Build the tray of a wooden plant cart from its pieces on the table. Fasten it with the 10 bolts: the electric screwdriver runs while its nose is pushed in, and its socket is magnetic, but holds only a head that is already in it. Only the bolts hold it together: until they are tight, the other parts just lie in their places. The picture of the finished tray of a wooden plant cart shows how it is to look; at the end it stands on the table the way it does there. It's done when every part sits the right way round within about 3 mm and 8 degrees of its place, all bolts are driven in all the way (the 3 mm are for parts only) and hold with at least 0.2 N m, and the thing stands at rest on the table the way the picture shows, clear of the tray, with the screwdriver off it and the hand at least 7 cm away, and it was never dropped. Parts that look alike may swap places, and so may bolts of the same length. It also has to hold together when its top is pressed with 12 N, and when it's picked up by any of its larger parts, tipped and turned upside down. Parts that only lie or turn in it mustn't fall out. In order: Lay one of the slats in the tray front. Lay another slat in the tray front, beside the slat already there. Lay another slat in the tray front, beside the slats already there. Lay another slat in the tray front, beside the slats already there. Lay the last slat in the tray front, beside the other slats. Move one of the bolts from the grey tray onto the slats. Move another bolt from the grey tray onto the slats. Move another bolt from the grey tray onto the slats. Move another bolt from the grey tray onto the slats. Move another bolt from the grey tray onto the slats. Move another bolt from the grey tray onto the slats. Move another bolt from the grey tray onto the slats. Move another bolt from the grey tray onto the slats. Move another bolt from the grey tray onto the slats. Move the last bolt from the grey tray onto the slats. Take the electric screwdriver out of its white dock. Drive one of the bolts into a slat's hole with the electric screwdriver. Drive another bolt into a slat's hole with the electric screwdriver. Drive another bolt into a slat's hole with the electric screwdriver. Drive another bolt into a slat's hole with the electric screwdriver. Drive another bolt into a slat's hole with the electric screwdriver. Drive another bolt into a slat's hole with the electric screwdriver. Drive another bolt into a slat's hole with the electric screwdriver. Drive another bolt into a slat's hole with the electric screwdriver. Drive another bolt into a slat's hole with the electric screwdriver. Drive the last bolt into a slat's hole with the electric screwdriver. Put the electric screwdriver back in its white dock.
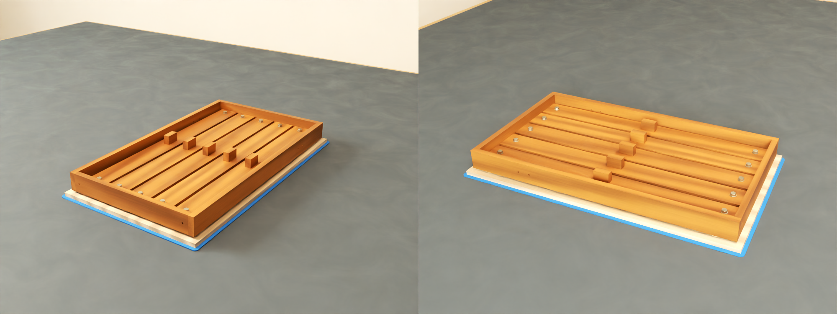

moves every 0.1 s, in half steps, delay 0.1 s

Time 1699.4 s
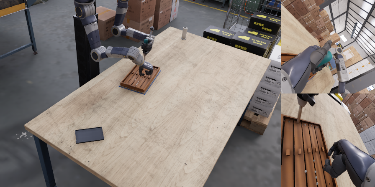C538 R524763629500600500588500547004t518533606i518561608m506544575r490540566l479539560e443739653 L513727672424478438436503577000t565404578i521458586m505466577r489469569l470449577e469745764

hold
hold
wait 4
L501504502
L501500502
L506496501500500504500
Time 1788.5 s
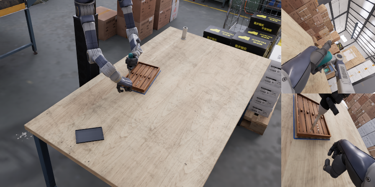C538 R490763582500600500588500547004t518533606i518561608m506544575r490540566l479539560e438731633 L487721609425477438436502577000t564403578i521459586m505467576r489470568l470450577e498739738

hold
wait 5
L499498503
L501502502
L501506502
L500506500
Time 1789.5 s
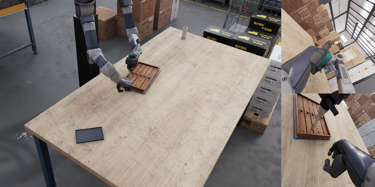C538 R490763582500600500588500547004t518533606i518561608m506544575r490540566l479539560e438731633 L487721609425477438436502577000t564403578i521459586m505467576r489470568l470450577e498739738

L498504501
L498502504
L499502503
L499502503
L499502503
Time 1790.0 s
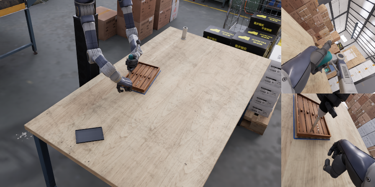C538 R490763582500600500588500547004t518533606i518561608m506544575r490540566l479539560e438731633 L487723609425477438436502577000t564403578i521459586m505467576r489470568l470450577e497739737

hold
hold
hold
hold
hold
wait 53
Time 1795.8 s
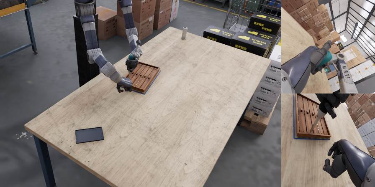C538 R490763582500600500588500547004t518533606i518561608m506544575r490540566l479539560e438731633 L487723609425477438436502577000t564403578i521459586m505467576r489470568l470450577e497739737

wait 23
L499498503
L499502503
L499506503
L499508503
L499508503
L499508503
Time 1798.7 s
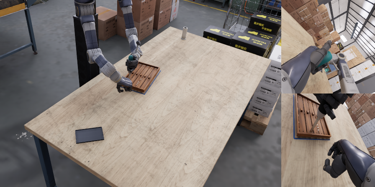C538 R490763582500600500588500547004t518533606i518561608m506544575r490540566l479539560e438731633 L487725609425477438436502577000t564403578i521459586m505467576r489470568l470450577e497739737

L499508503
L501508502
L501508502
hold
hold
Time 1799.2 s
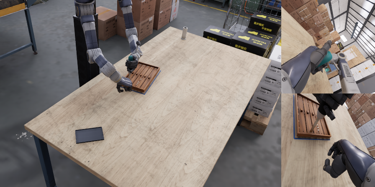C538 R490763582500600500588500547004t518533606i518561608m506544575r490540566l479539560e438731633 L487725609425477438436502577000t565403578i521459586m505467576r489470568l470450577e497739737

hold
hold
L500508504
hold
hold
